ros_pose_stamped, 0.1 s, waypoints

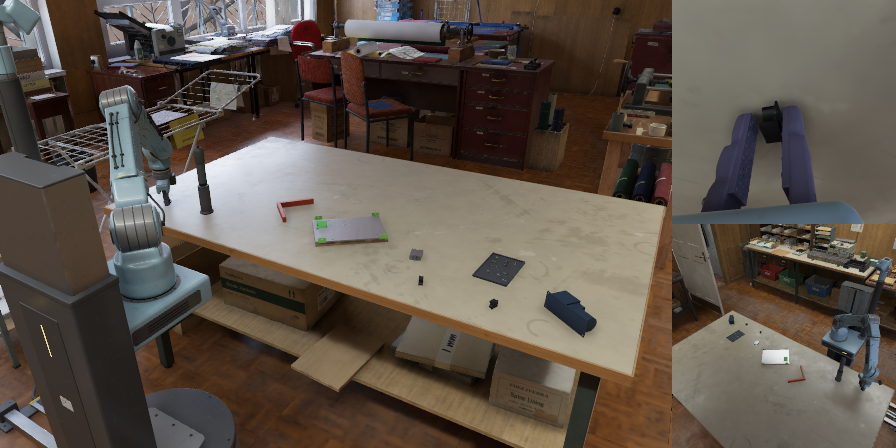R 479 391 775, 1 -1 -100, 70 71 0, 20. Base. Camera -699 -1091 1543, 76 48 -44, 53 -85 -2
pose: {position: {x: 0.4794, y: 0.3908, z: 0.7754}, orientation: {x: 0.379, y: 0.925, z: -0.002, w: 0.005}}
gripper: {position: 0.0203}
base: {forward: 0.0000, left: 0.0000, turn_left: 0.000}

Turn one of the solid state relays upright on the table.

pose: {position: {x: 0.4797, y: 0.3903, z: 0.7754}, orientation: {x: 0.384, y: 0.923, z: -0.001, w: -0.001}}
gripper: {position: 0.0128}
